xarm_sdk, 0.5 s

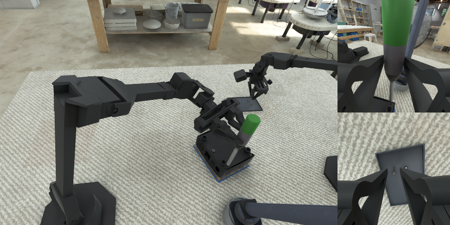R 494 -258 37, -1 -7 -100, -99 15 0, 22. L 133 15 236, -86 -50 -14, -50 86 0, 32. Camera -121 261 625, 67 -13 -73, -14 -99 5
right.set_servo_cartesian([493.8, -257.9, 37.4, -179.8, -3.9, -98.7])
right.set_gripper_position(283)
left.set_servo_cartesian([133.0, 15.0, 236.1, -179.6, -82.1, -150.3])
left.set_gripper_position(408)

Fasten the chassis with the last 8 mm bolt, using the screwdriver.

right.set_servo_cartesian([493.7, -257.9, 37.3, -179.9, -3.9, -98.7])
right.set_gripper_position(282)
left.set_servo_cartesian([132.5, 16.1, 225.6, -180.2, -81.9, -149.8])
left.set_gripper_position(348)
